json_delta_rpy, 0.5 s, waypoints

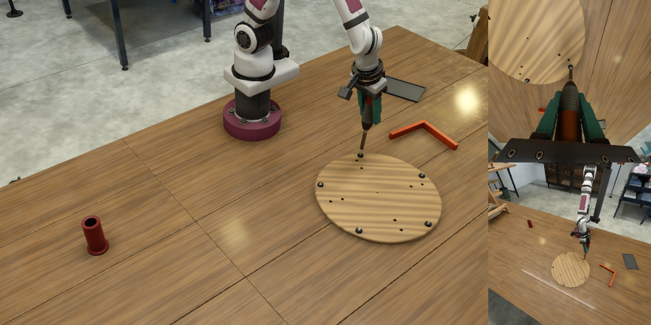R 299 144 145, 0 32 -95, -100 0 0, 32. Camera 895 -709 867, -59 45 -67, 60 80 1

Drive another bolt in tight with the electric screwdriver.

{"arm": {"position": {"x": -0.1, "y": -0.7, "z": -9.7}, "rotation": {"roll": 0.0, "pitch": 0.0, "yaw": -0.1}, "grip": 0.00}}
